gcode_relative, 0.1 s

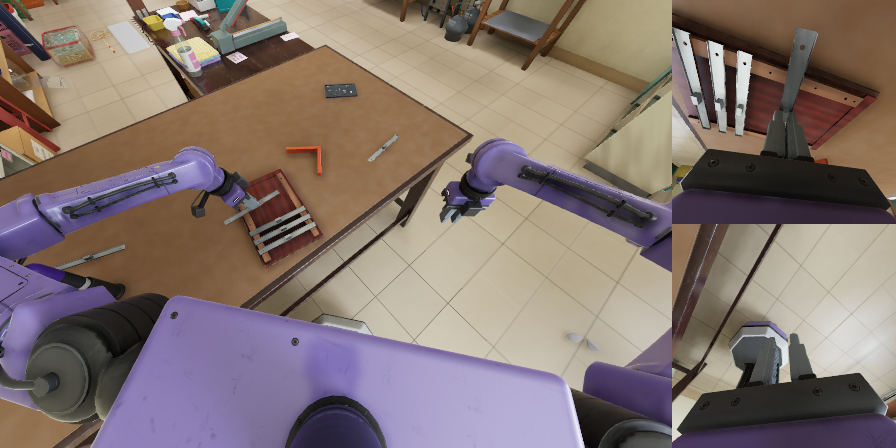R 479 -231 112, 0 0 -100, 16 -99 0, 19. L 444 333 74, 25 -20 -95, 63 77 0, 7. Base. Camera 114 12 645, 47 9 -88, 19 -98 0

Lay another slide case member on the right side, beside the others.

T2 G91 G1 X2.7 Y-9.3 Z-2.7 A-0.1 B-0.2 C-1.8 S0.4
